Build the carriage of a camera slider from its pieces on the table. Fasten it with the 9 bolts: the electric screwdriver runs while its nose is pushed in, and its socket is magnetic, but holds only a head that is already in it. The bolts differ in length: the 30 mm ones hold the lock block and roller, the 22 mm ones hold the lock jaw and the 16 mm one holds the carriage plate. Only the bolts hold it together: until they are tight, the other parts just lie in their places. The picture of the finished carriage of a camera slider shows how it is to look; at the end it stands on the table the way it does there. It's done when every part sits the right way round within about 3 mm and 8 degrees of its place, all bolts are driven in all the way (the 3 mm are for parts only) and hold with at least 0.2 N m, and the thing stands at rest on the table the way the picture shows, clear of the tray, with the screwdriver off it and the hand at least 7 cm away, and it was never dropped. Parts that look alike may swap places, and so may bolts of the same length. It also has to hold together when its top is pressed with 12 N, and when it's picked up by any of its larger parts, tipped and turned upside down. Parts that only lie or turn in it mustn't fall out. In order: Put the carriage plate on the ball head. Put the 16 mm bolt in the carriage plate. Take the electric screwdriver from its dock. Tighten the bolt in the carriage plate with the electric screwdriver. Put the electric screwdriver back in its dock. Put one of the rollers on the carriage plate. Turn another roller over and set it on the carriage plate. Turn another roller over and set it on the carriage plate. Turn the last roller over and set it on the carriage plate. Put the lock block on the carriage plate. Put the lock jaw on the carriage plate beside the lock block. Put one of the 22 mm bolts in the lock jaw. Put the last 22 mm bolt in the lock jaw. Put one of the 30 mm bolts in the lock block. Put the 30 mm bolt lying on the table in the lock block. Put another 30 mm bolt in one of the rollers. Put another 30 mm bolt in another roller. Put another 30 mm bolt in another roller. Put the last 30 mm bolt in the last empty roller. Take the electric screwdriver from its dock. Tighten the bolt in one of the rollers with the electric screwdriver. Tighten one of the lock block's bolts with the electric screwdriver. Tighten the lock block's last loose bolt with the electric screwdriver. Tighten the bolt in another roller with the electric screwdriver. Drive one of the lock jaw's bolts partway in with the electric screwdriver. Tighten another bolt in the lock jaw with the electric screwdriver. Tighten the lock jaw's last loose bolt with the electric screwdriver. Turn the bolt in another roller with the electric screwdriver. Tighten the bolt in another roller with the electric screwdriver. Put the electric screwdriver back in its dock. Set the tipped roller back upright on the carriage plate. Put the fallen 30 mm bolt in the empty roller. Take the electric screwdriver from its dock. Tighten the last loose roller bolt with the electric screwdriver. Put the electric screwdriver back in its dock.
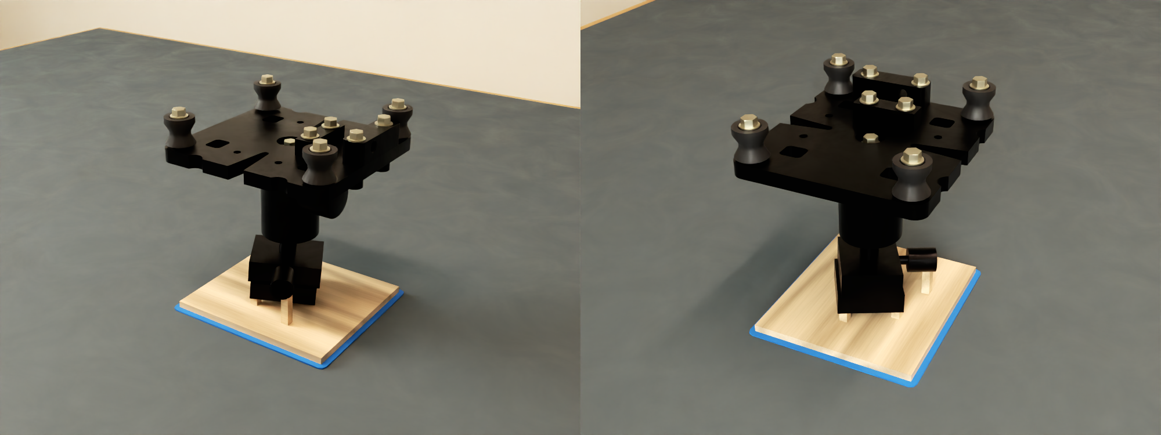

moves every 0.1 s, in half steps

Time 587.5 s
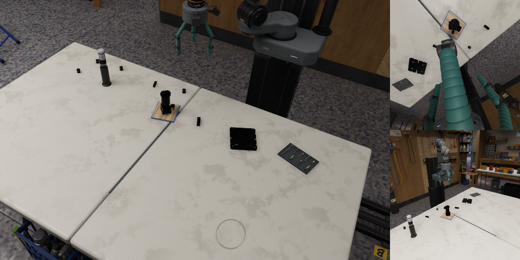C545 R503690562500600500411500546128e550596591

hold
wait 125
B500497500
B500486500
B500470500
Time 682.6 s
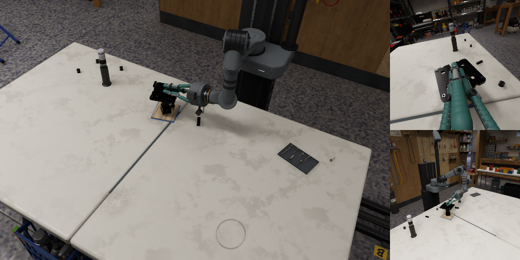C545 R474736553414522546530448580015e540662531

R500502500
R500502500
hold
R500502500
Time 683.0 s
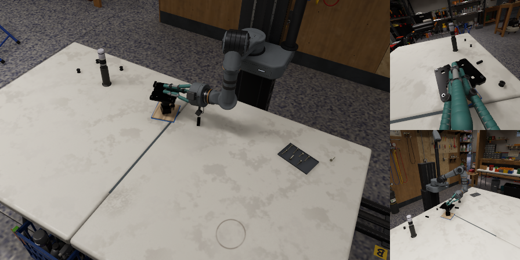C545 R474736553414521546530448580015e540662531

hold
R502502501
hold
hold
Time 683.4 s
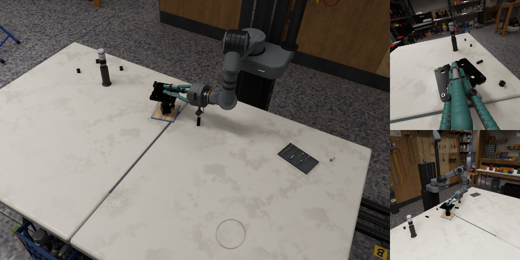C545 R474736553414521546530448580015e540663531

R500500500
R500502500
hold
R501502498
hold
R500502500
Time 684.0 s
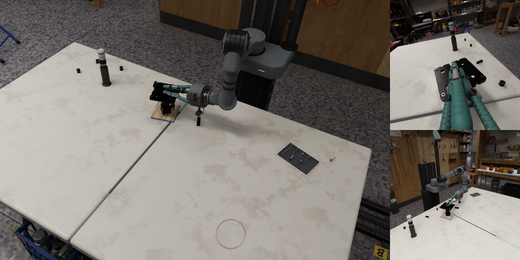C545 R474737553414521546530448580015e540663530

hold
hold
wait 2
Re498500515
hold
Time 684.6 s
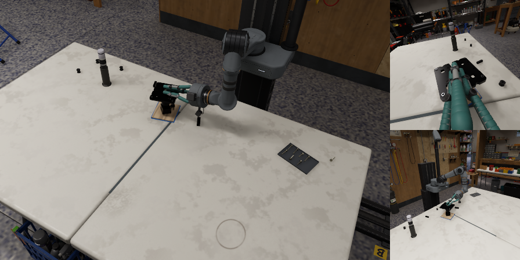C545 R474737553414521546530448580015e540664531

hold
hold
hold
R500500500
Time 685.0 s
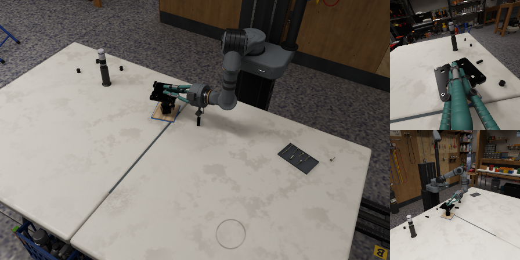C545 R474737553414522546530448580015e540664532

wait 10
R500500500500500500514
R500498500500500500509
R498496499
hold
hold
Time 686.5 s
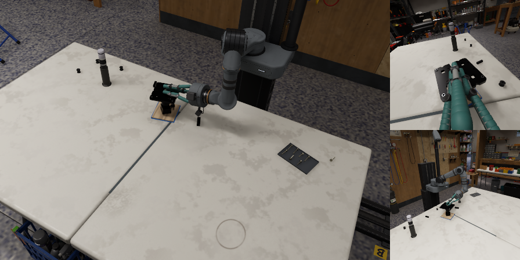C545 R474736553414522546530448580017e540663532

hold
hold
hold
hold
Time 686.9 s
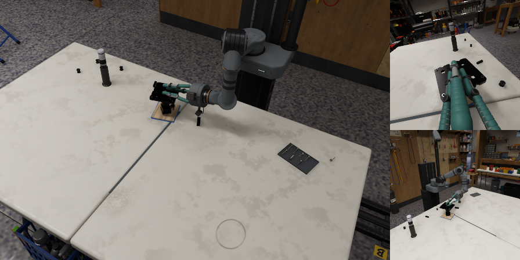C545 R474736553414522546530448580024e540663532

hold
hold
hold
hold
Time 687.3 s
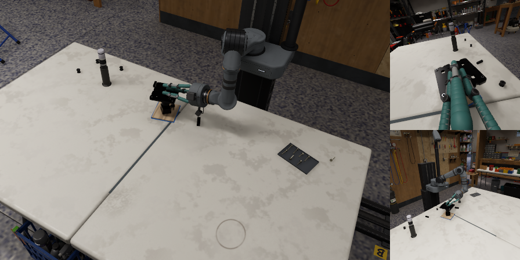C545 R474736553414521546530448580024e540663532

hold
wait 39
R502500501
R510494495
R521486489
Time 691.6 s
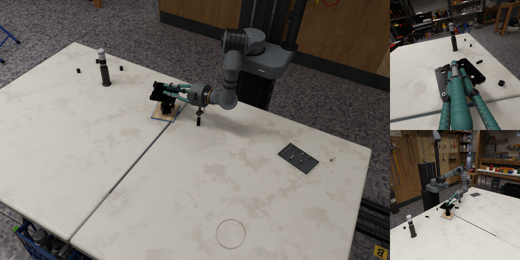C545 R476735552414522546530448580024e540663532

R524464489
R518444490
R509428496
R506418499
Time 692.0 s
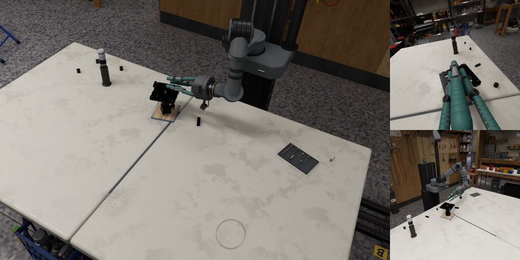C545 R479723551414522546529448580024e544653537

R502420501
R500430500
R500448500
R498462499
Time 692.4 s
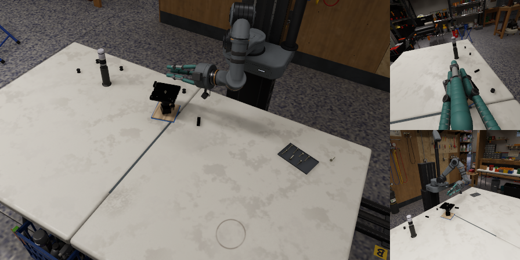C545 R479709551414522546529448580024e546643547

R499480502
R499494502
hold
hold
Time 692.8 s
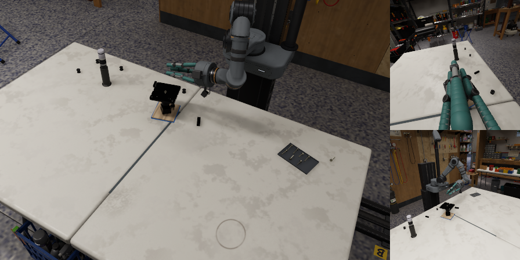C545 R479708551414522546530448580024e546642548

hold
hold
B500496500
B500488500
R497500501 B500479500
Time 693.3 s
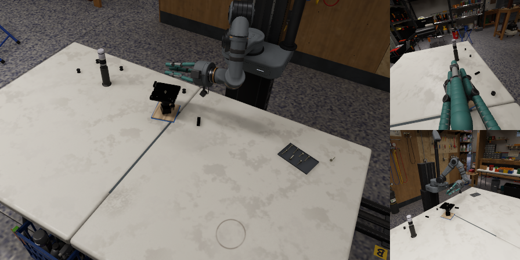C545 R477707552414521546530448580024e544642549

B500470500
B500461501
B500453501
B499447500
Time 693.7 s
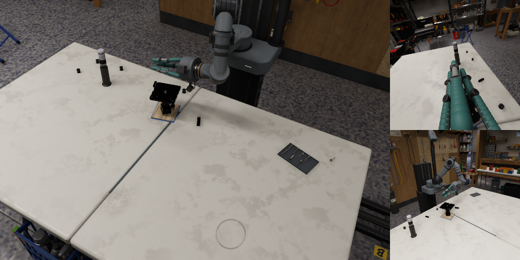C545 R461707560414521546530448580024e530642556

B499442500
B500437501
B500434501
B499431501
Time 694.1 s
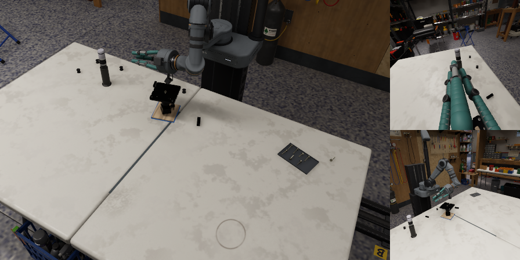C545 R436708573414521546530448580024e506642568

B499430501
B500430501
B500432500
B499434500
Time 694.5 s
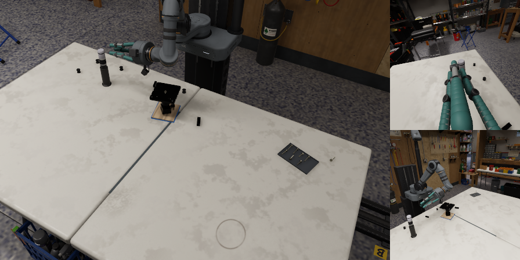C545 R410708587414522546529448580024e480642582

B499438500
B499443501
B499449501
B500456501
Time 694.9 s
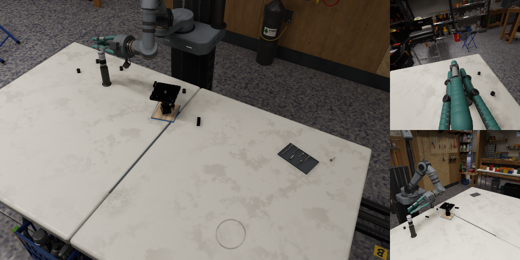C545 R389707598414522546529448580024e458642594

B500464500
B499472500
B500480500
B500489500
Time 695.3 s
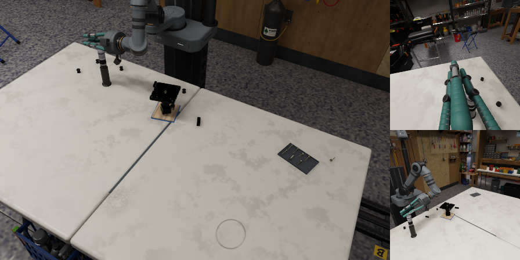C545 R379707603414522545529448580024e447642600

hold
hold
hold
hold
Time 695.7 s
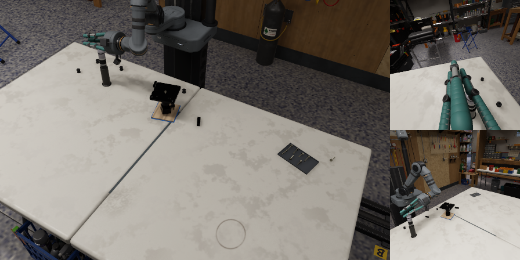C545 R379707603414521545529448580024e446642601

hold
hold
hold
hold
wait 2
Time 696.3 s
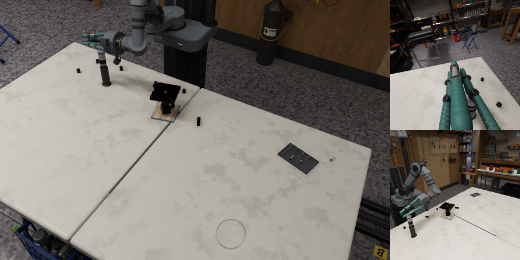C545 R379707603414521546529448580024e446642601

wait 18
R500500500498500499505
R502498501494502494500
R506494502489504488507
R508492503479506480500
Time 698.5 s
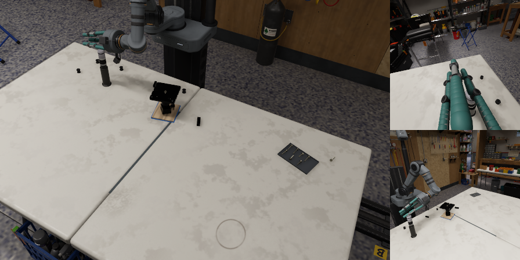C545 R380707603415527546528450582031e446639604

R510490504471508475506
R511488505467510470500
R515486502465512466507
R517490503463512465500
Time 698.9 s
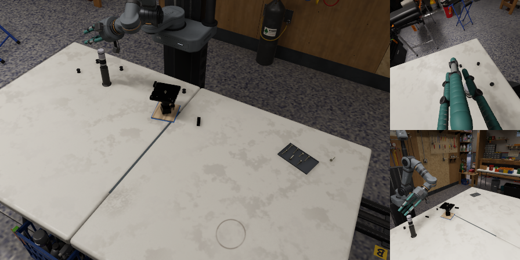C545 R383704604427555542525465590043e444630621

R517494503463512465504
R515498502464514463500
R515504502465516462500
R516514501468518461503
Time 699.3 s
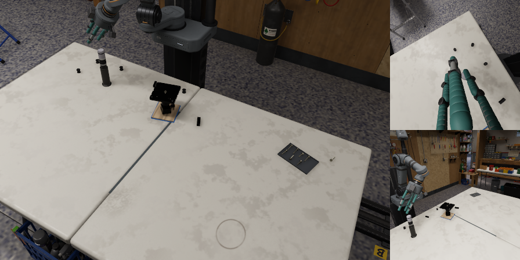C545 R386704605450581529527483595047e441626636

R515520502470518462505
R516526501471518460500
R516528501471518460500
R516528501472518461500
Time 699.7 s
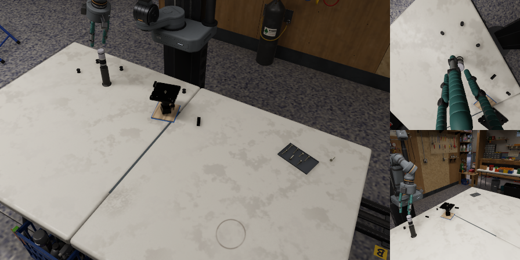C545 R390709605479597514537495593052e435626644

R513526501476516466500
R511522502483512475500
R508520503487510483505
R506522502492506490500
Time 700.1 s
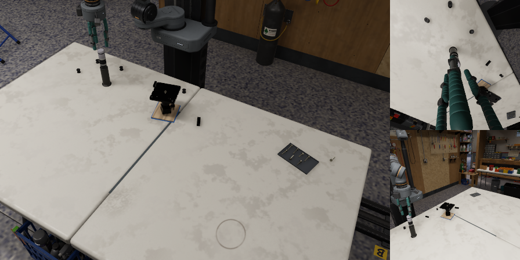C545 R392714605499600501545499589055e430626647

R503524502
R502516501501500498497
hold
R500500500500500500500
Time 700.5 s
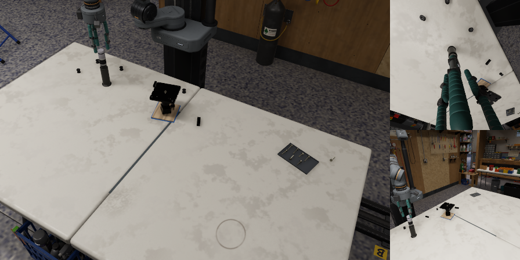C545 R392717605501600501546499589054e429627647

hold
hold
hold
hold
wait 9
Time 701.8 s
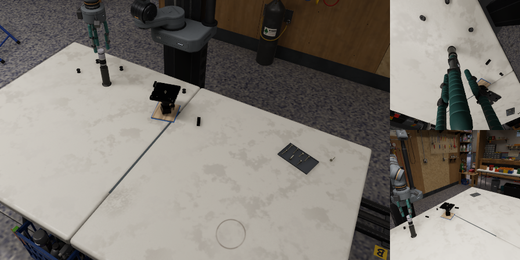C545 R392717605501600500546499589054e429627647

R498510499
R497526501
R499538502499500502500
R500542500
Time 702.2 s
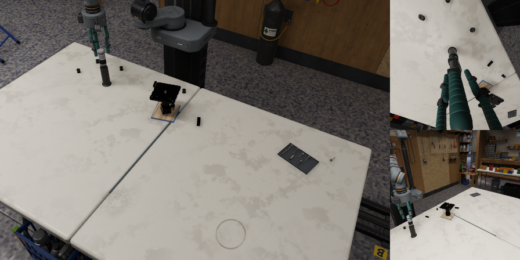C545 R392723605500600500546500589054e428627646

R501540498
R500538500
R500534500
R500528500
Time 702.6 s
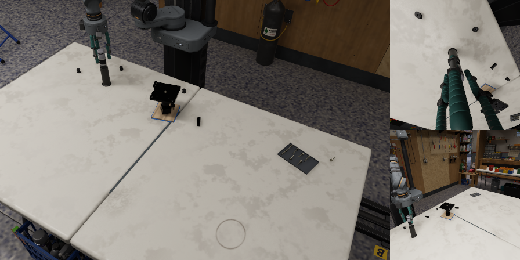C545 R392731605500600500546500589054e426628644

R500516500
R500506500
hold
R500500500500502500460
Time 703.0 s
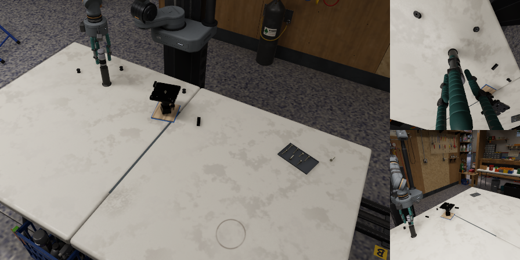C545 R392732605500600500546500589054e425628643

R500500500500502500460
R500500500500500500460
R500500500500500500460
R500500500500500500466
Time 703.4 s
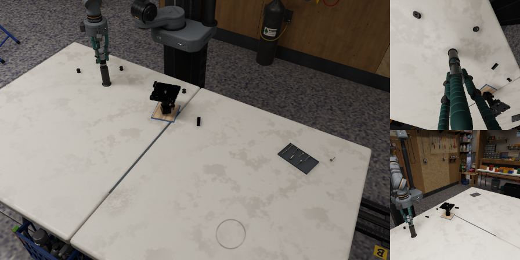C545 R392732605500600500546500589033e425628643

hold
hold
hold
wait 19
R500492500
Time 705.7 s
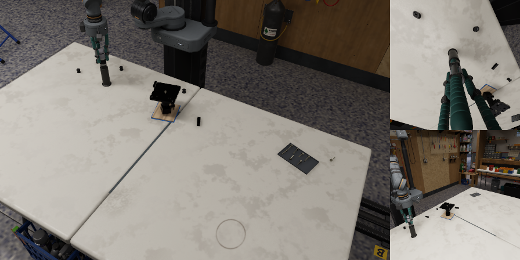C545 R392732605500600500546500589033e425628643

R500474500
R500456500
R500446500
R498444499
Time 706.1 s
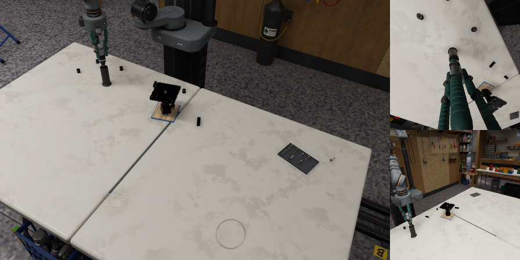C545 R392724605500600500546500589033e428627646

R499446497
R501446498
R500448500
R498446499
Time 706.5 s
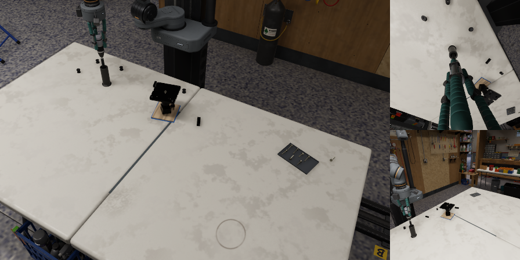C545 R392713605500600500546500589033e430626648

R498446499
R507448497e500500507
R522456488500504500500
R539466475500510500500
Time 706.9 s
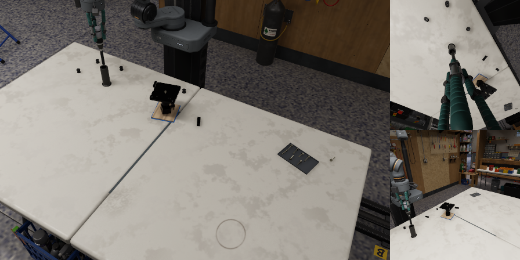C545 R394702604500600500547500588033e431626649

R564476462500516500500
R579482453500520500500
R585484452500520500500
R585484452500520500500
